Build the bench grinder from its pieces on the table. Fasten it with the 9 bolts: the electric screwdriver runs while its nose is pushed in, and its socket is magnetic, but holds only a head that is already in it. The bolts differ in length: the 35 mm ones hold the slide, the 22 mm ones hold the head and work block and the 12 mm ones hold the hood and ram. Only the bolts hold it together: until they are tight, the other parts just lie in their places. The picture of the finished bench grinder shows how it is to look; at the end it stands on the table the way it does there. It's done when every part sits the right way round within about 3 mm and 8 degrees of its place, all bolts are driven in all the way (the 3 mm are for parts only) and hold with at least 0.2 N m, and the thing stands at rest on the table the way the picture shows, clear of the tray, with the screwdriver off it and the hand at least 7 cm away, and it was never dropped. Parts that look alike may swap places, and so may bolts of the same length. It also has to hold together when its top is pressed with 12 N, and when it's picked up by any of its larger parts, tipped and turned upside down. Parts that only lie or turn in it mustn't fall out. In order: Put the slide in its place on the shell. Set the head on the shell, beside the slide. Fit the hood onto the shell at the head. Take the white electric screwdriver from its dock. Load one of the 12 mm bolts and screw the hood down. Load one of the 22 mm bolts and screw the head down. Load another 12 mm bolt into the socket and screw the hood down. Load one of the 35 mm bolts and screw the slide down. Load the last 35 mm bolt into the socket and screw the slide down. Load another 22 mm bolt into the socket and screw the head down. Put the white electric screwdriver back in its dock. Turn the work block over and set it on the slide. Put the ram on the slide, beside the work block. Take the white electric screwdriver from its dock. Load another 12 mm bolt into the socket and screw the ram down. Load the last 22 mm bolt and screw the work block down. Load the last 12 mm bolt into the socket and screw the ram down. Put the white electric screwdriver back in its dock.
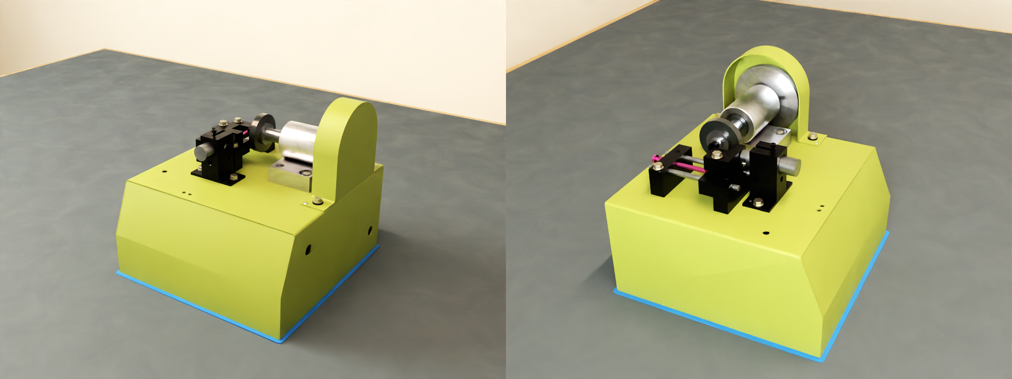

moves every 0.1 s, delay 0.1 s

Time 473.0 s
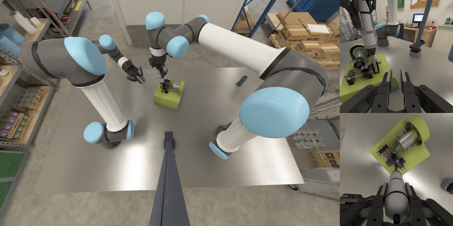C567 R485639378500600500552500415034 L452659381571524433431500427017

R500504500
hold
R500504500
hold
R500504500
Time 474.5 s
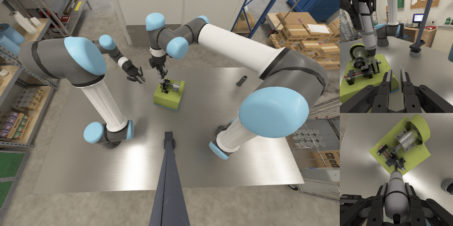C567 R485640378500600500552499415034 L452659381571524433431500427017

hold
hold
hold
R500504500
hold
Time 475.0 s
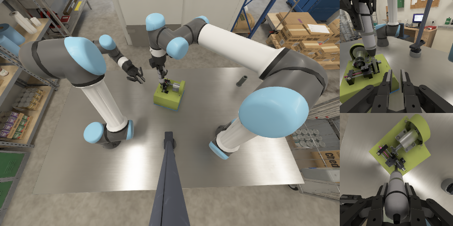C567 R485640378500600500552499415034 L452659381571524433431500427017

R500504500
hold
R500504500
hold
R500504500
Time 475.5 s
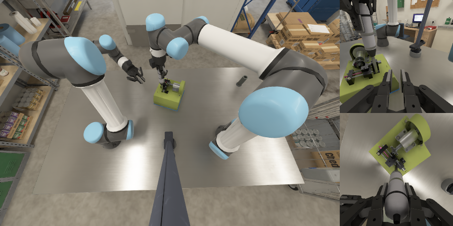C567 R485640378500600500552499415034 L452659381571524433431500427017

hold
R500504500
hold
hold
R500504500
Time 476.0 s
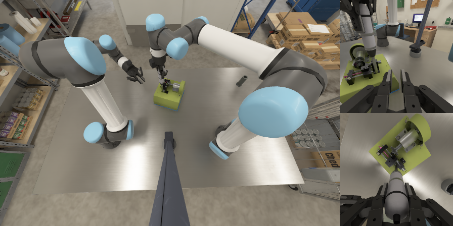C567 R485640378501600499552499415034 L452659381571524433431500427017

hold
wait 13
R500501499
R500497499
R501493499
R501490500
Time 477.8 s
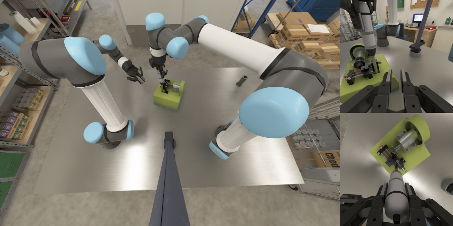C567 R485639378500600500552500415034 L452659381571524433431500427017

R500489500
hold
hold
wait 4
R500495500 L496501501499498501496
R500486500 L488503502498493505500
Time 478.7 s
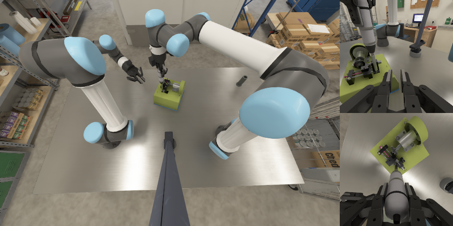C567 R485637378500600500552499415034 L452659381571524433431500427017

R500475500 L478506503496488509500
R500467500 L469507504494484512500
R500464500 L463509506493481514500
R500467500 L461510506493479515500
R500474500 L461510506493479516500
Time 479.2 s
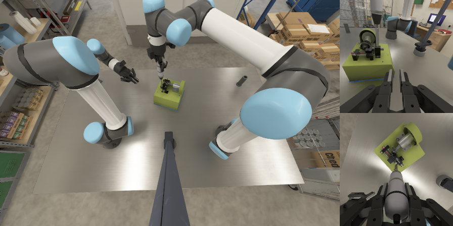C567 R485623378500600500552500415034 L438662384581532450453482414013

R500479500 L459511507492478517500
R500486500 L458511507492478517500
L457512506492478517500
R499498501 L458512506492478517500
L457512506492478517500
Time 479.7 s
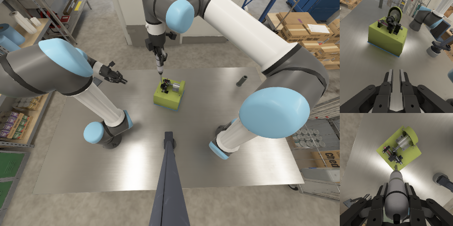C567 R485614378500600500552499415034 L415668387583550478499461408013

R500499500 L459510506493479517500
L458510506493478517500
L457511506492478517500
L457512507492478517500
L458511506492479517500
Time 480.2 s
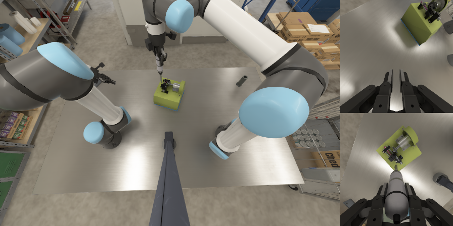C567 R485614378500600499552499415034 L392675390569572501548455425013

L457510505492478517500
L456510505492478518500
L456510506492478518500
L456510506492478517500
L456510506492478517500
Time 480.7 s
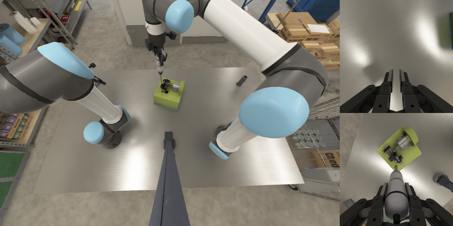C567 R485614378500600500552499415034 L368680393541590512585466459013

L456510506492478518500
L456511507492478518500
L456511506492478518500
L457511505492478517500
L458511505492479517500
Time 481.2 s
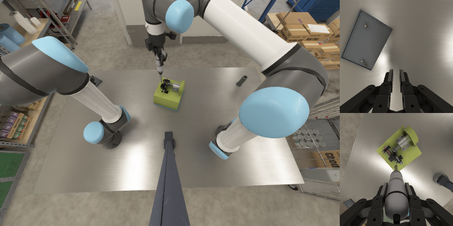C567 R485614378500600500552499415034 L344686396508599507600492503013

L461513505493480516500
L467516504494483514500
L477521503495488510500
L488523502497494506500
L495521502
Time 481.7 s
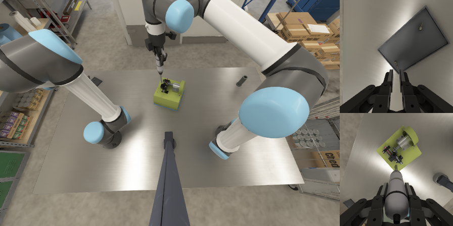C567 R485614378500600500552499415034 L324696399483598492591519536013

L499513501500500502500
L500506500
hold
hold
hold
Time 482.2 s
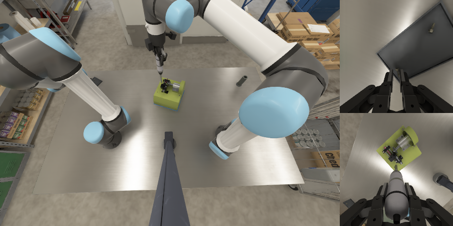C567 R485614378500600500552499415034 L323700399480598492591521537013

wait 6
L499502500
L499503500
L499504500
L498504501
L499504500
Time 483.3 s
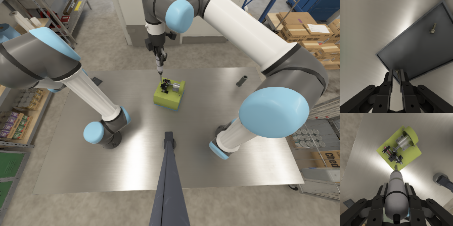C567 R485614378500600500552499415034 L323702399480598492591521537013

L500503500
L500503500
L500503500
L500503500
L500504500
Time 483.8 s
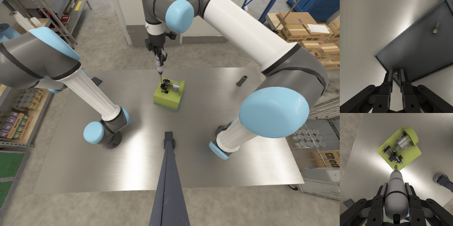C567 R485614378500600500552499415034 L323704399480598492591521537013

L500504500
L500504500
hold
L500500500
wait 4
L500500500500500500495
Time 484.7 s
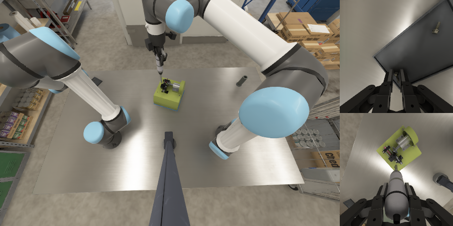C567 R485614378500600500552499415034 L323705399480598492591521537013

hold
hold
L500500500500500500497
hold
hold
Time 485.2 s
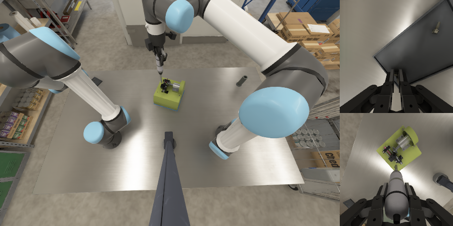C567 R485614378500600500552499415034 L323705399481598492591521537008

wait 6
L500499500
L501495502
L502492505
L503495510
L504501513
L503506509
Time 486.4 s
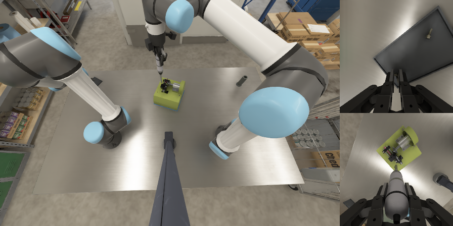C567 R485614378500600500552499415034 L324703402480598492591521537008

L501507503
hold
hold
hold
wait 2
L500500500500500500507
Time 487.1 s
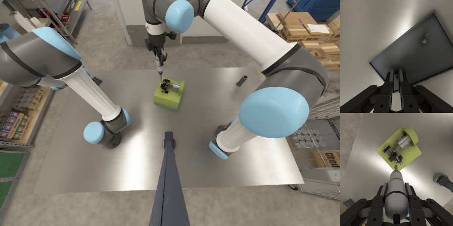C567 R485614378500600500552499415034 L324705404481598492591521537008

hold
hold
hold
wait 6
L500494500
L500487499501498499500
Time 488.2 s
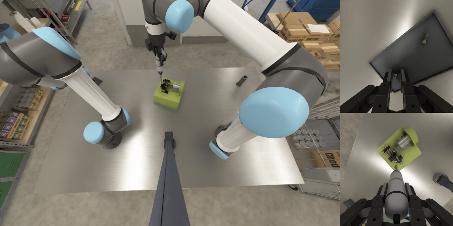C567 R485614378500600500552499415034 L324705404481598492591521537015

L501489497503494495500
L502496495504491491494
L503501494505490490500
L502501495505491492500
L502501495504492493500
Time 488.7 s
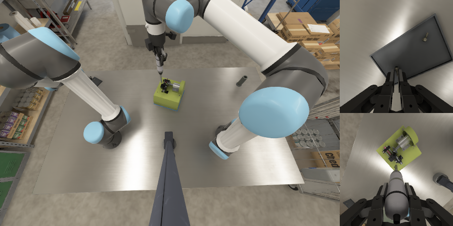C567 R485614378500600499552499415034 L325701402491600496587509548009

L501500496503494494500
L501500498
L500500499500499499500
hold
hold
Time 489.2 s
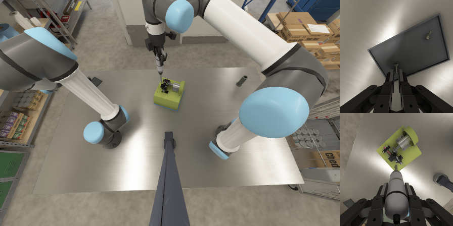C567 R485614378500600500552499415034 L326701400500600500583500556008

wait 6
L500501500
L500502500500500501500
L500503500499500502500
L500503500499500503500
L500504500499500502500
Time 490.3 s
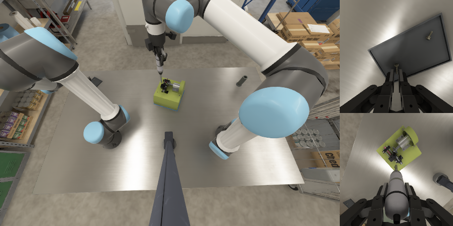C567 R485614378500600500552499415034 L326702400498600499583502556008

L500504500
L500504500
L500503500
L501504500
L501504500
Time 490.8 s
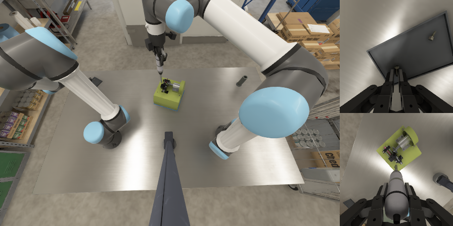C567 R485614378500600500552499415034 L326704400496600498583504556008

L500503500
L500503500
L500500500
hold
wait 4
L500500500500500500492
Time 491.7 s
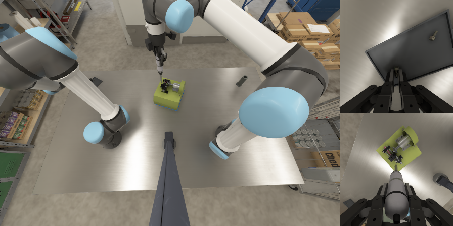C567 R485614378500600500552499415034 L326705400496600498583504556008

hold
hold
hold
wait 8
R493496500 L501493500
R483493501 L502482500500501500500
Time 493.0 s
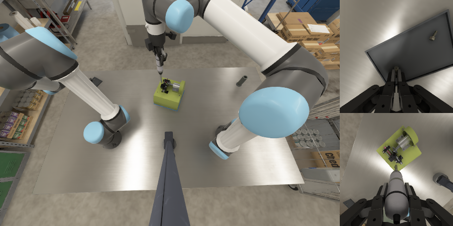C567 R485614378500600500552499415034 L326705400497600498583504556003

R472489501 L511474499503506496500
R461486501 L523470498506512491500
R457485502 L534473497510517488500
R458487502 L540481495511520486500
R462490501 L542487495512521484500
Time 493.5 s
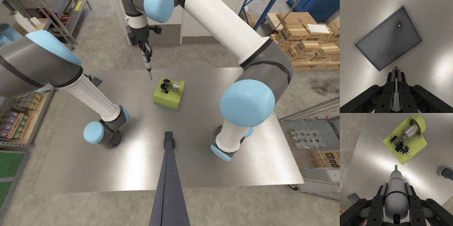C567 R464607379501600500552499415034 L340691398513599510593485533003

R468495501 L542488496512521483500
R478502501 L543488495512522483500
R489508501 L543488495512523484500
R496507500 L543488494512522484500
R499503499 L543488494512522483500
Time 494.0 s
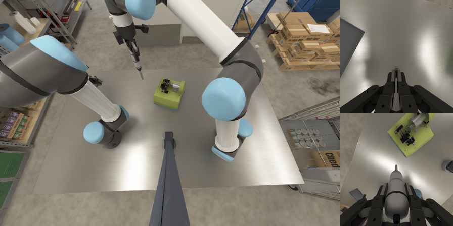C567 R454608379501600499552499415034 L361685396542589519591458492003

L543488495512522483500
L542488495512522483500
L543488494512523483500
L543488494512523484500
L543487494512522484500
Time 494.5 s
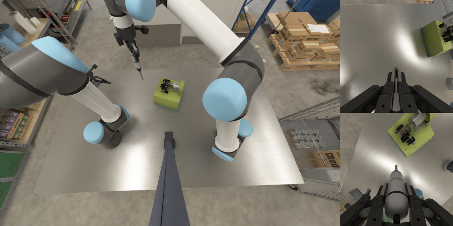C567 R454608379500600500552499415034 L385678393572568512563442448003

L542487494512522483500
L542488494512522483500
L542488493512523483500
L541488493512522484500
L543488493512523484500
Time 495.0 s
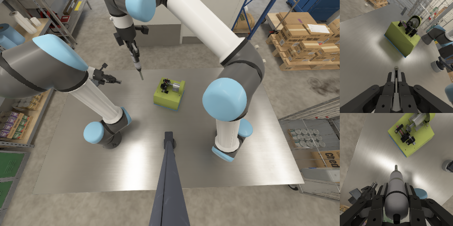C567 R454608379500600500552499415034 L408671389589544491518446418003

L542488493512523484500
L540488493511522483500
L541489493511522483500
L542489492512522484500
L539489493511521485500
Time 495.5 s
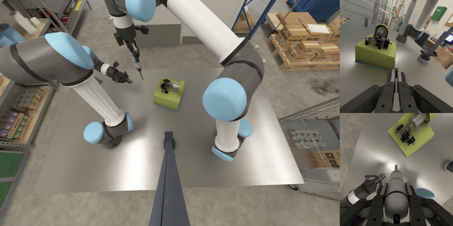C567 R454608379501600500552499415034 L431665385588524460468468411003

L536490494510520485500
L532491495509517487500
L528493496508514489500
L522495497506511491500
L516496497504509493500
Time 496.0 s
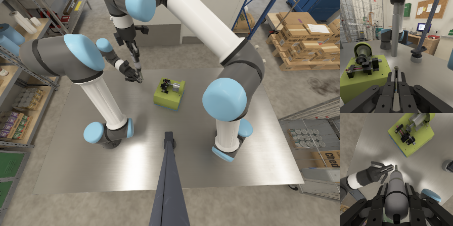C567 R454608379500600500552499415034 L449660382574514434434496425003

L508498498502505496500
L503499499
hold
hold
hold
L500500500
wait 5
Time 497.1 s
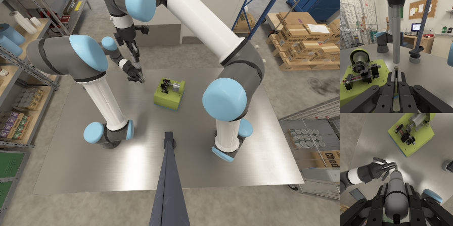C567 R454608379500600500552499415034 L452659381572512431431500428003

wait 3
R500500500
R500502500
R499503500
R499503501
R500502501
hold
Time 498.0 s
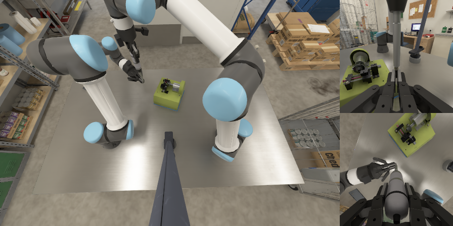C567 R454610379500600500552499415034 L452659381572512431431500428003

hold
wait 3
R500500499
R500501499500501500500
R500501500500519500500
R500500500500542500500
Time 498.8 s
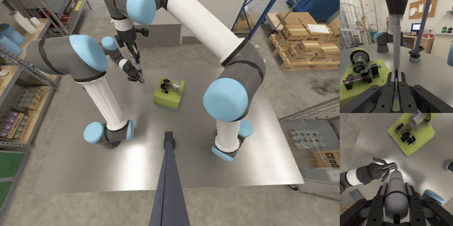C567 R454611379500600500548499412034 L452659381572512431431500428003

R500500499500553500500
R500499499500556500500
R499499499500557500500
R499500500500552500500
R499500500500517500500
